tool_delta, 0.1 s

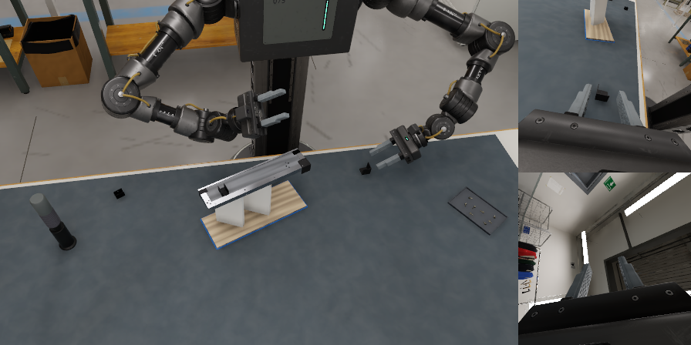R 58 715 775, 75 -62 -24, -13 -49 86, 49. L 380 1042 880, -84 50 -20, -23 0 97, 46. Base. Camera 1099, 0 78 62, 100 -1 0

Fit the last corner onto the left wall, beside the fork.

R500500500 L497500504499500500500 B500500500
